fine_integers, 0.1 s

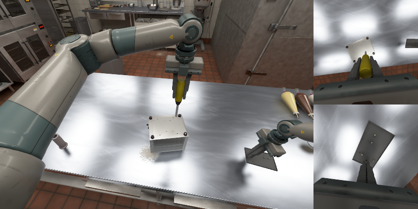R 564 -452 26, -1 19 -98, -99 -15 -2, 2. L 599 -16 376, 0 0 -100, 0 -100 0, 32. Camera 139 10 751, 71 11 -69, 15 -99 0
56412,-45212,2632,-22740,19541,2012,167,59854,-1601,37621,-31414,-38,21,3248

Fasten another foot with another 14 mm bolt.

56886,-42197,5440,-23840,16723,495,0,59809,-1570,37747,-31418,-39,9,2255
